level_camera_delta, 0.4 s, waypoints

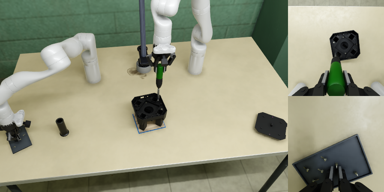R -659 1092 739, -6 100 -1, 14 0 -99, 8. L 70 779 907, -2 100 0, -99 -2 -11, 31. Camera 1121, 0 73 68, 100 1 0

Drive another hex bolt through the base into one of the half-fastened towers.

R500502500500500500501 L500503499500500500490
